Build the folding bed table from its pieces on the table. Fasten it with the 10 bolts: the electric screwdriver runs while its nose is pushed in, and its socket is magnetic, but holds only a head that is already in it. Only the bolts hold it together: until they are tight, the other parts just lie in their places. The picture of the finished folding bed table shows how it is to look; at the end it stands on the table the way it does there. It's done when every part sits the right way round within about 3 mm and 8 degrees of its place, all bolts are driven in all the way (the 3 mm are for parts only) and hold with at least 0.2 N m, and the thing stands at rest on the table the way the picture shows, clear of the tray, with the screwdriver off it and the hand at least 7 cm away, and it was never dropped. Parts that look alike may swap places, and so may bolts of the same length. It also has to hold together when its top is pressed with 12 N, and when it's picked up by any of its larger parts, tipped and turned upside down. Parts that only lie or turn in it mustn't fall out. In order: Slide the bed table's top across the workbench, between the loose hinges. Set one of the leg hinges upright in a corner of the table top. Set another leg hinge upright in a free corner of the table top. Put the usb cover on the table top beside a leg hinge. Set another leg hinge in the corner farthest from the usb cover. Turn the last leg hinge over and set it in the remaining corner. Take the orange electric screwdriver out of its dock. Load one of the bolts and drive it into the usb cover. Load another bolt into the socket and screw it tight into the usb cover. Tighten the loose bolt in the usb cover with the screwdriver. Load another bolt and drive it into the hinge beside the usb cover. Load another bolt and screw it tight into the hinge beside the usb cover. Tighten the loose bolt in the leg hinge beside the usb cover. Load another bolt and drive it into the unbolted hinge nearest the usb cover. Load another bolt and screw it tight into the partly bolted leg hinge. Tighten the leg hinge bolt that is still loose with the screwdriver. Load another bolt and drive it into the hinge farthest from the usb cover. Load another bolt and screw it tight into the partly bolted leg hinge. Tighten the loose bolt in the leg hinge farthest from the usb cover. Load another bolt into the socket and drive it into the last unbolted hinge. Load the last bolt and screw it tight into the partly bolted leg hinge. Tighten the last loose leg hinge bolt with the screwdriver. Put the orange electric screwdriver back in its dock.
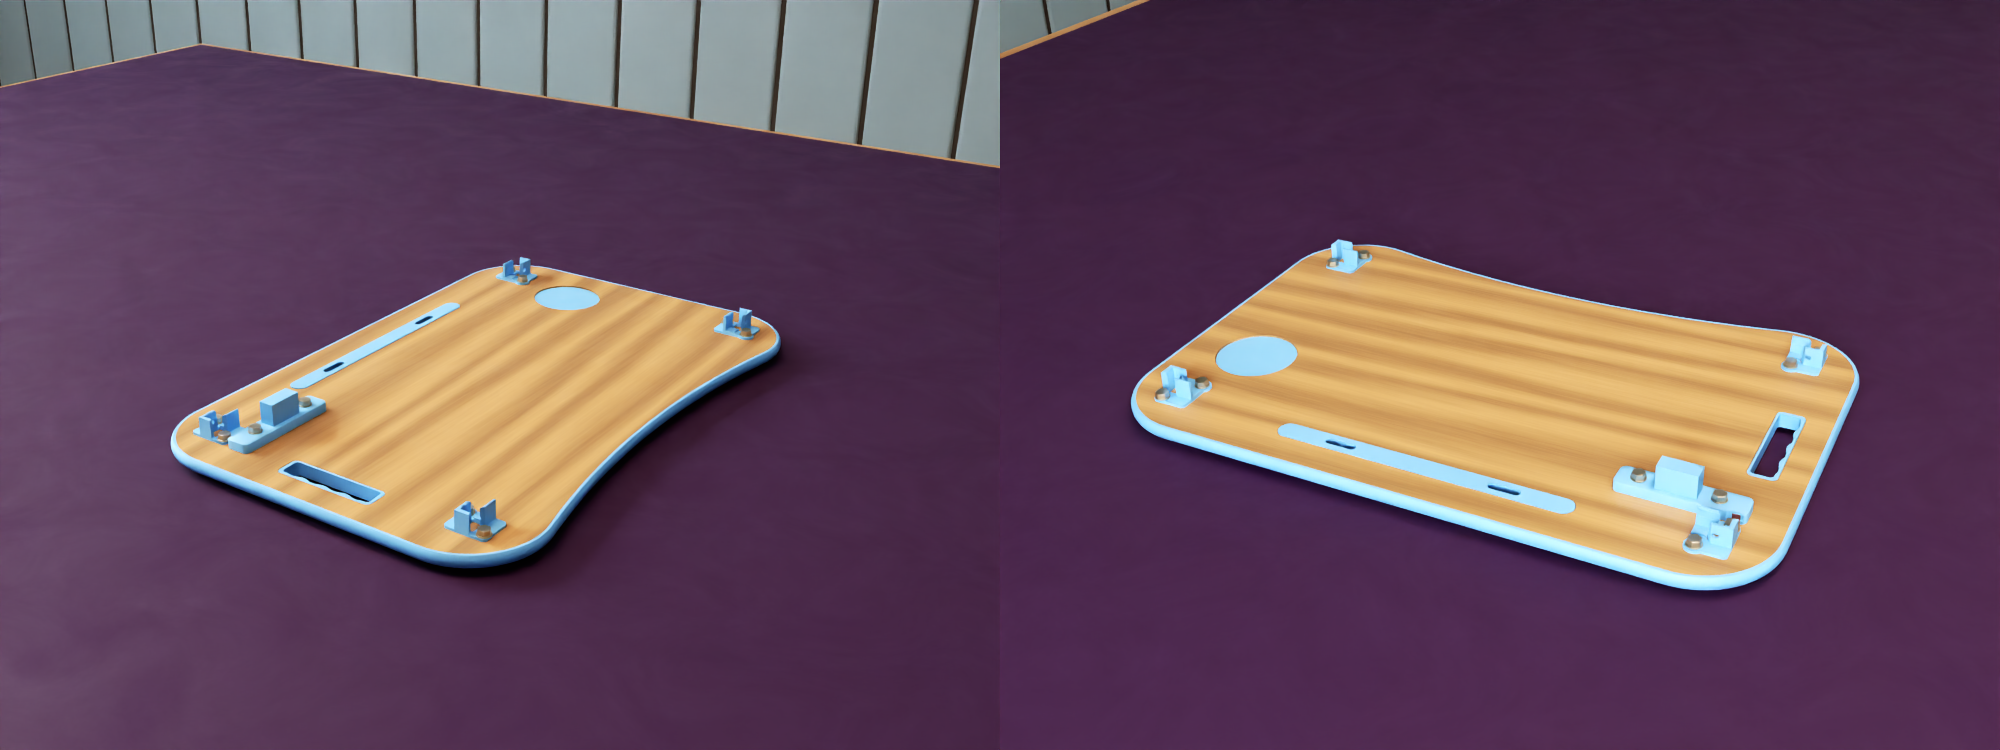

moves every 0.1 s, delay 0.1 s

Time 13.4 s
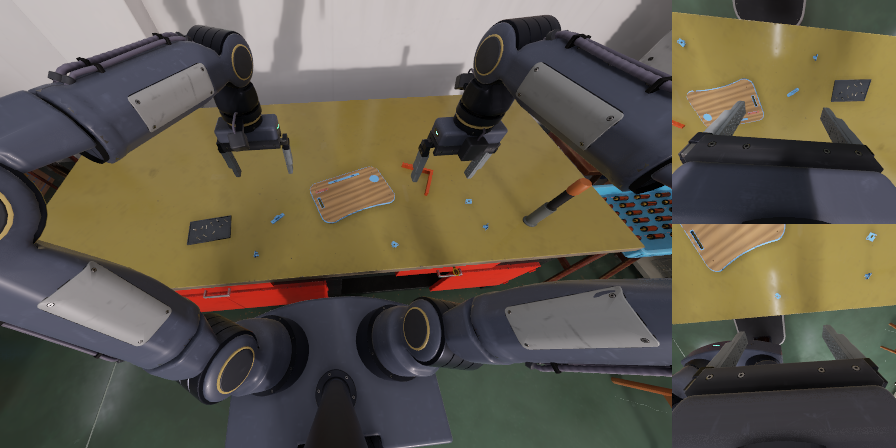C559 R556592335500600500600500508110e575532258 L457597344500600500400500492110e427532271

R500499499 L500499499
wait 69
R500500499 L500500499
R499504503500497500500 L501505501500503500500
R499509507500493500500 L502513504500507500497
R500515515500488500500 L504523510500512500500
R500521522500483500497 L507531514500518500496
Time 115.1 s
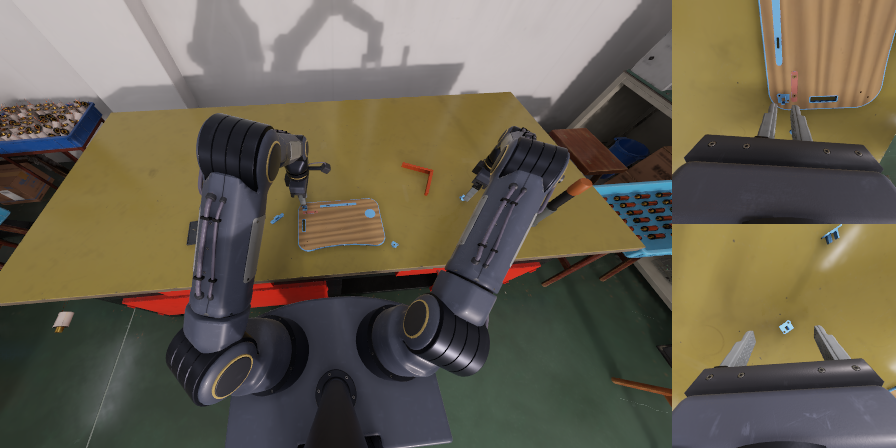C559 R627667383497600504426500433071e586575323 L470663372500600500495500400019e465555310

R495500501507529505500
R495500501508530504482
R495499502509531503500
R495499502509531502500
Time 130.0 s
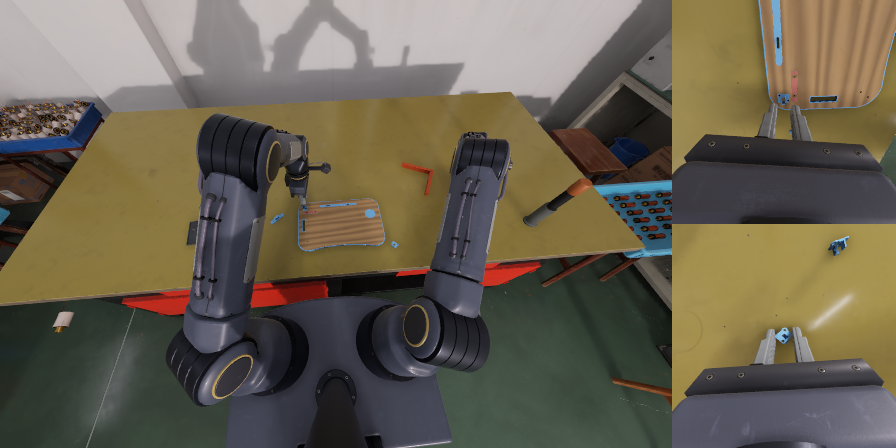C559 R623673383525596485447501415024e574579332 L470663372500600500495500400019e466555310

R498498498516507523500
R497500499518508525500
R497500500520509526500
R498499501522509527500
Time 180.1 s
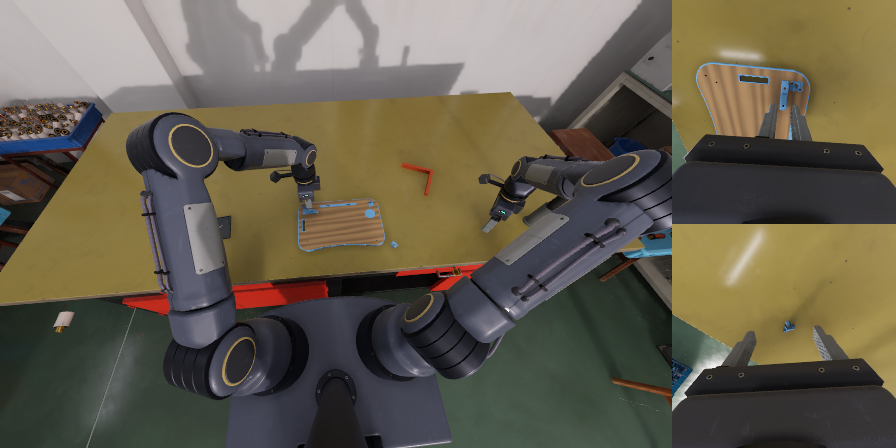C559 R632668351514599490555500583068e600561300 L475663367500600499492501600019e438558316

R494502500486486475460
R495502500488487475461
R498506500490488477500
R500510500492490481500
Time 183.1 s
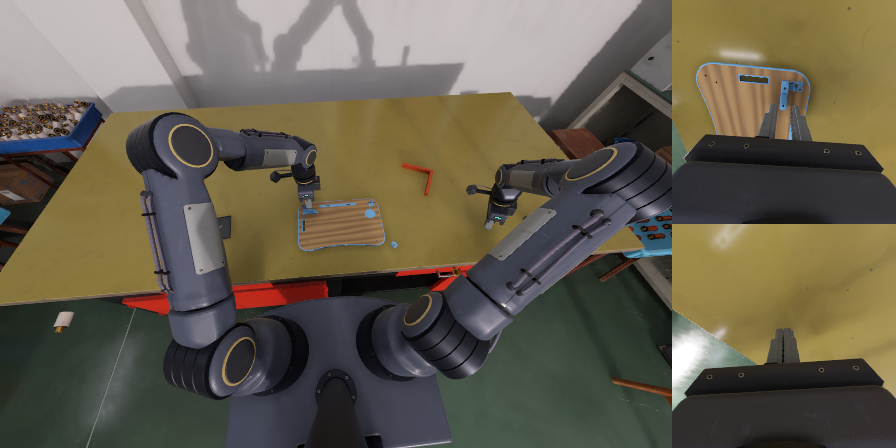C559 R634672350510599495544500590000e605563296 L475663367500600499492501600019e438558315

R499498500517507530500 L499500499
R500497499517507529500
R501496499518508529500
R502496500519507528500e530540468
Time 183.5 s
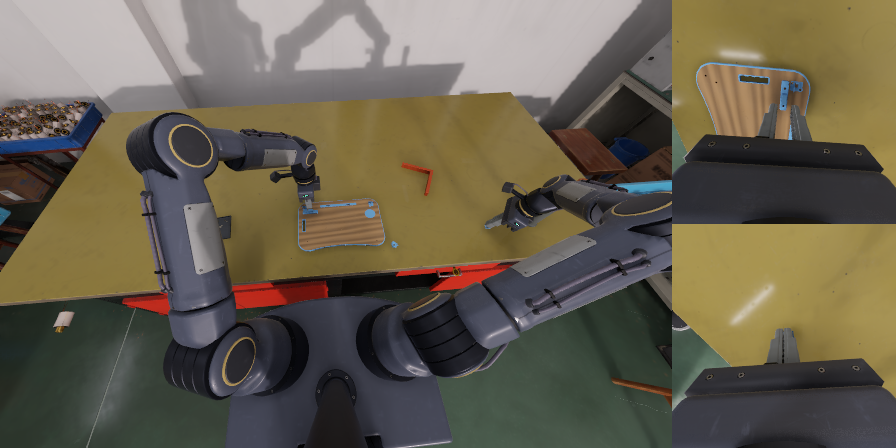C559 R634671350467592521554500584000e619574282 L475663367500600499492501600019e438558316

R502497500519507526500
R502499500516506521500
R500505499511504514500
R499510499505502507500
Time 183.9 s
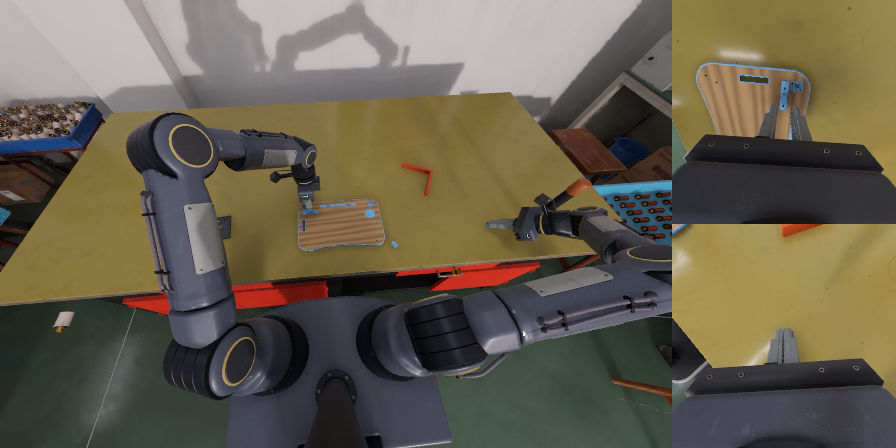C559 R635671351442568546562500579000e627590273 L475663368500600499492501600019e438558316

R499510499
R499508499
R499504499
R499502499
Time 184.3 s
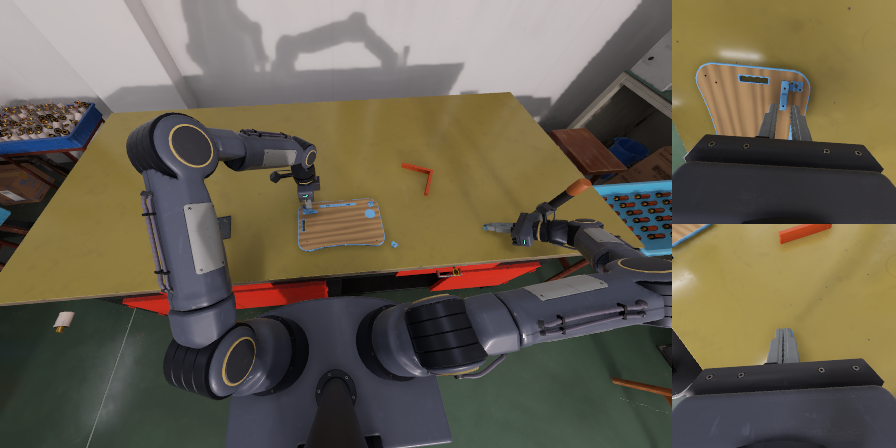C559 R635675350440564548563500578000e628594272 L475663367500600499492501600019e438559316

hold
hold
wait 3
R499499499501500500514
hold
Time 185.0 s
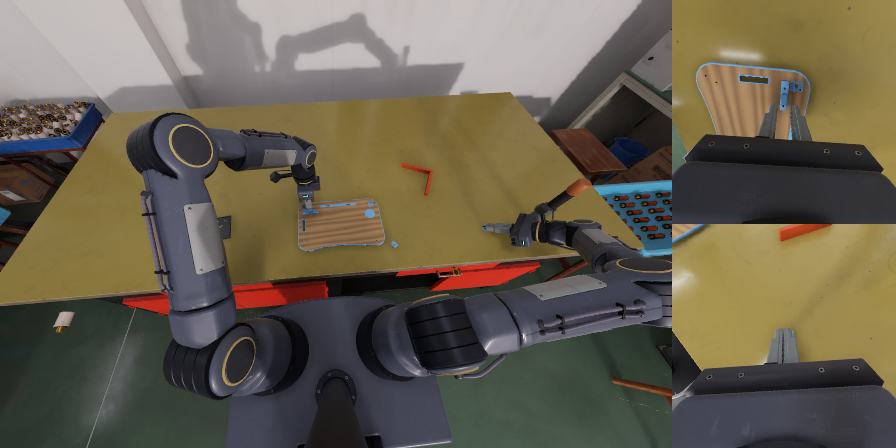C559 R635676350440564548563500578000e628594272 L475663367500600499492501600019e438558316

hold
hold
hold
hold
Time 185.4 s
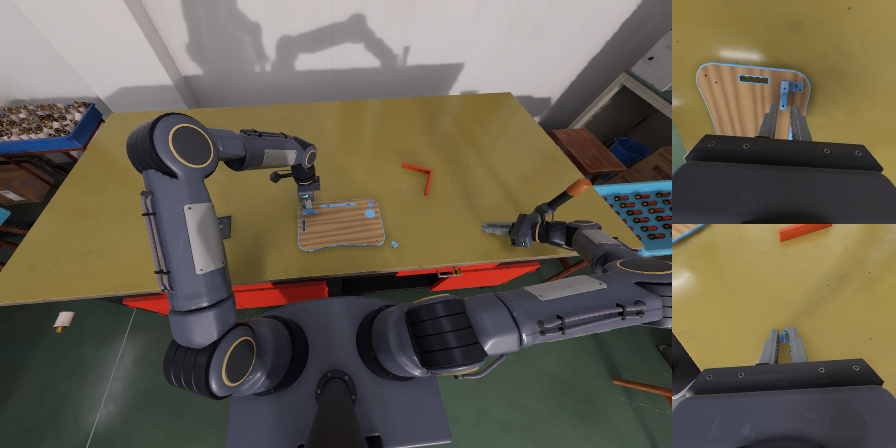C559 R635676350440564548563500578014e628594272 L475663367500600499492501600019e438558316

R500498499
R501496498
R502494497500500500516
R503490496
R504486496499500499536
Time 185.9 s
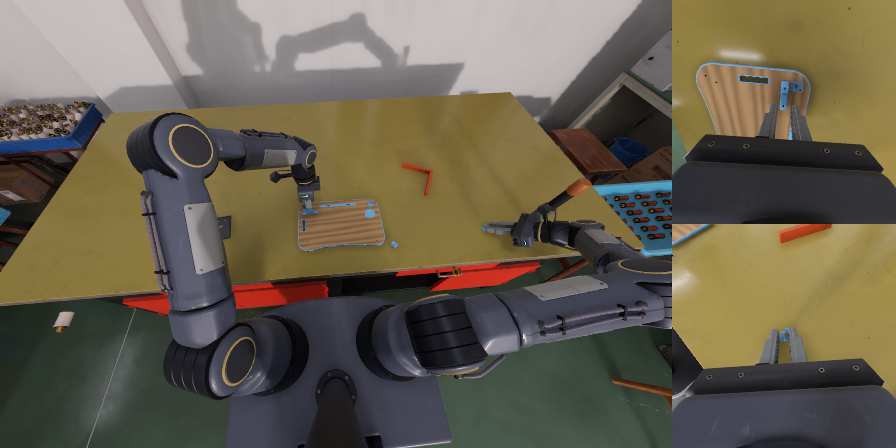C559 R636674350440564548563500578014e628593272 L475663367500600499492501600019e438558316

R503482497498500498500
R501481498496500496540
R499483500493500491540
R497487502489500486540
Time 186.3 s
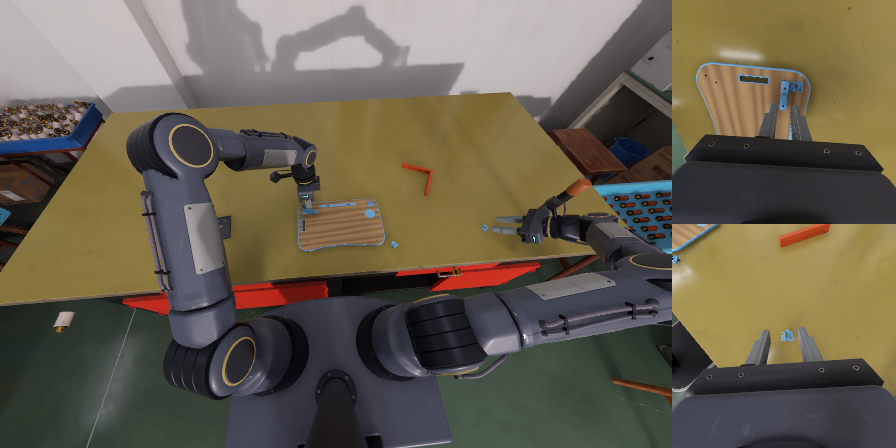C559 R637666349445572544563500578054e625584273 L475663368500600499492501600019e438558316

R495494503485500481531
R495500504483500478500
R495502505481499476500
R495502505481500476500
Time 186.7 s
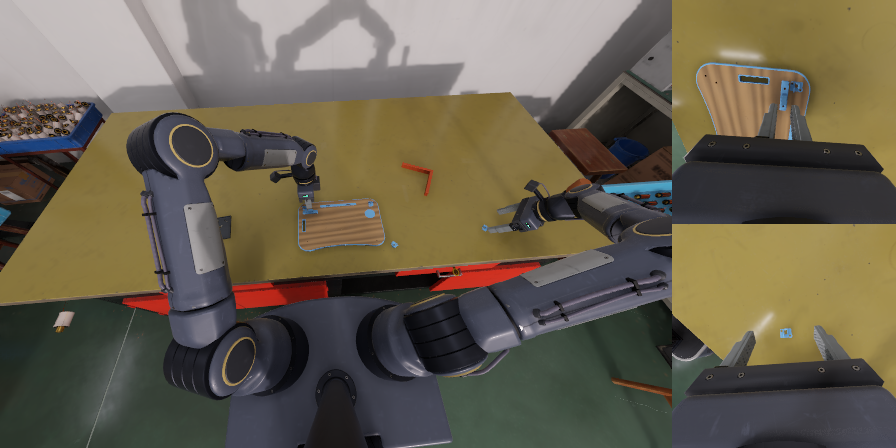C559 R635666351472593522562501578085e615569283 L475663368500600499492501600019e438559316

R496501504484500479500
R497501502487500484500
R498500502491500488500
R499499501494500492500
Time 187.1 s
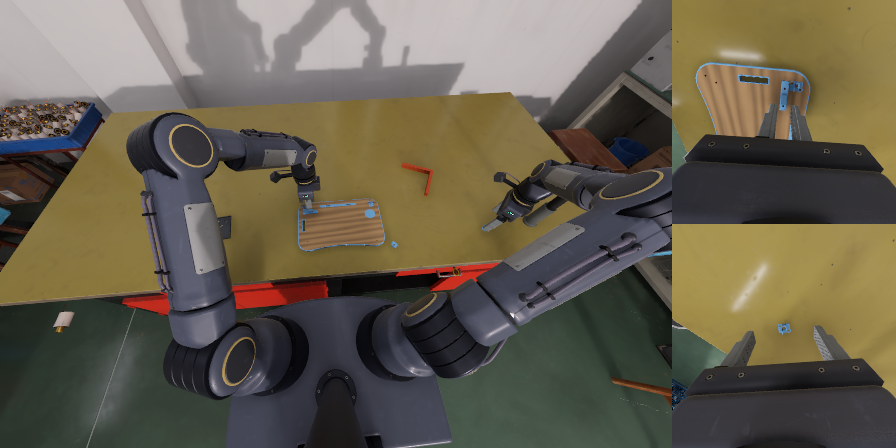C559 R634667353497600503563500578085e606563294 L475663367500600499492501600019e438558315

hold
hold
hold
hold
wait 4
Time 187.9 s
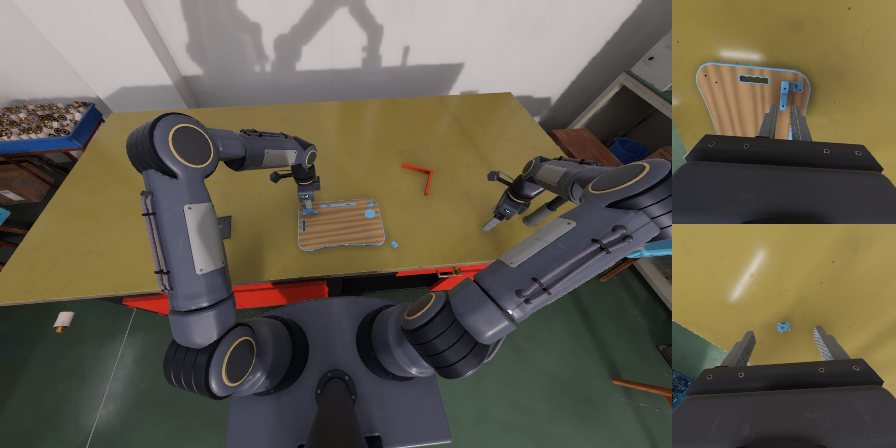C559 R634667353499600500563500578085e605563296 L475663367500600499492501600019e438558316

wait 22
R499499499500500500461
R501505497500503500500
R502512495500506499500
R503519494500508499500
R502522495500508500500
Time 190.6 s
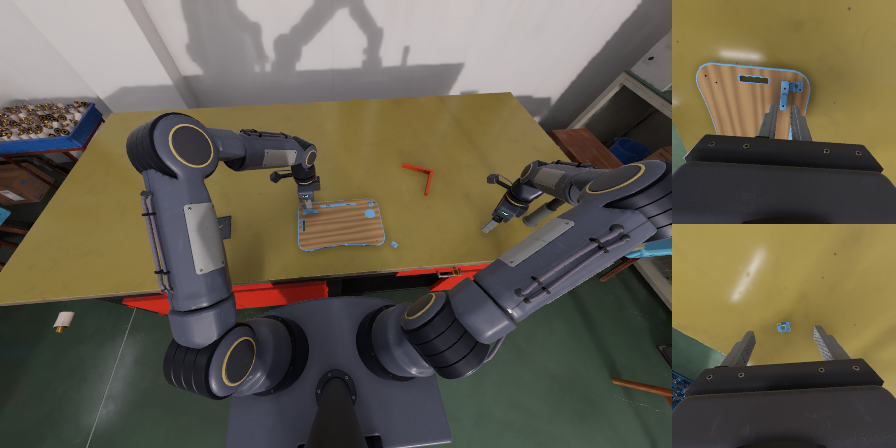C559 R635672352500600500569500573085e606565297 L475663367500600499492501600019e438558316

R501518496500505500500
R500511498
R500504499
hold
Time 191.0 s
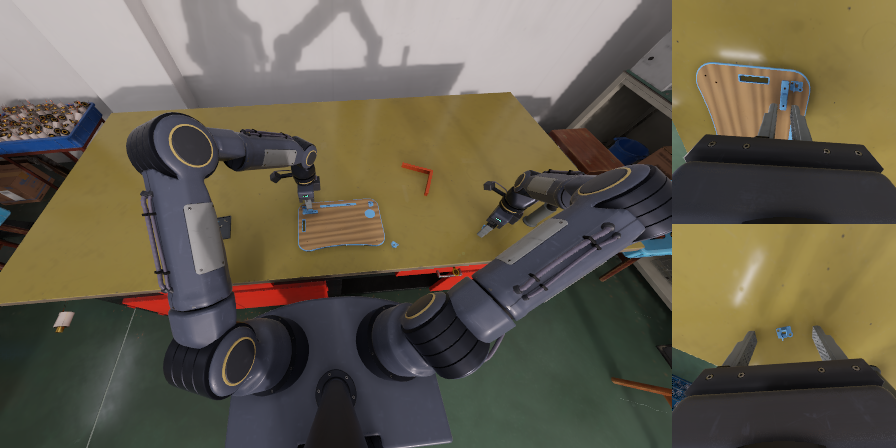C559 R636678351500600500572500569066e607568298 L475663367500600499492501600019e438558315

R499499499
R499498499500500500460
R499498499500500500461
hold
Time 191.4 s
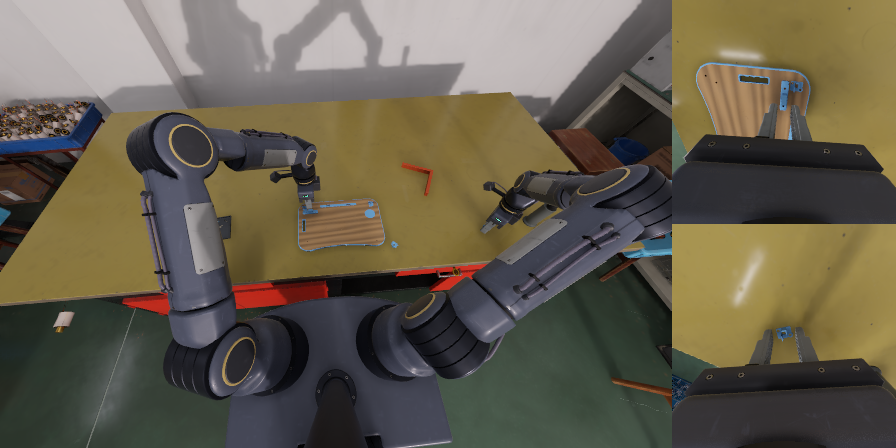C559 R636678351500600500572500569017e607568298 L475663367500600499492501600019e438558316

hold
hold
hold
R499499499501500500497
hold
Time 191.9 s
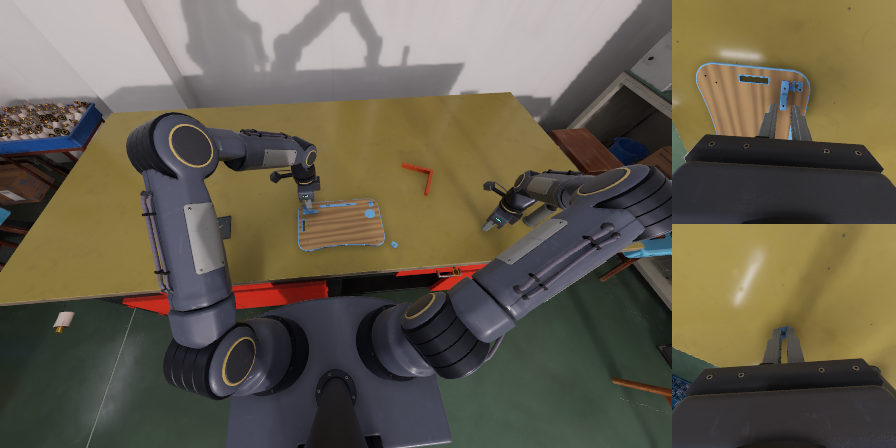C559 R636678351500600500572500570007e607568298 L475663367500600499492501600019e438558316

hold
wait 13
R500497499 L498499499500499499515
R500494499 L494498498500495499500
R499488499 L487498496500488500523
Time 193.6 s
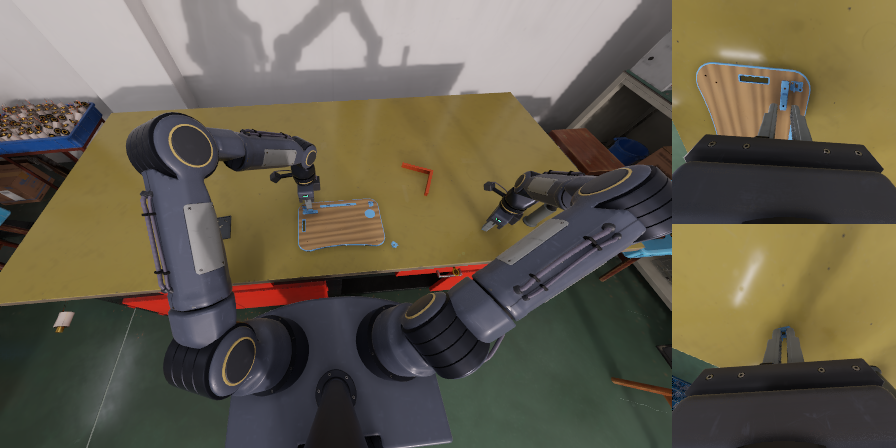C559 R636678351500600500572500570007e607568298 L475663367501600499490501600019e437558315

R498482498500501500500 L479497494500481500500
R494479498500504500500 L474496493500475500509
R485479499500510500500 L470495492500470500500
R475483498500516500500 L468495491500468500508
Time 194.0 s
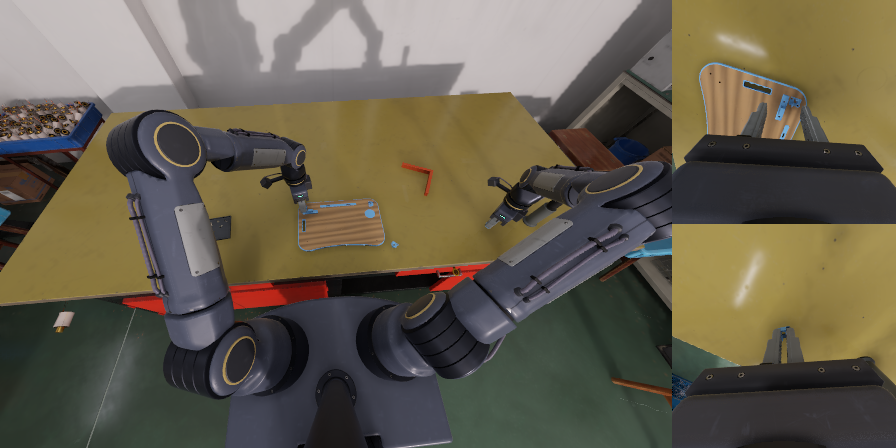C559 R634670351500600501575500566007e604562296 L466662365501600499460501592049e434554311

R465488497500523500500 L466494491500466500500
R458494495500528500500 L466494492500466500507
R453497493500531500500 L465494492500465500500
R452498492499532500500 L465494492500466500508
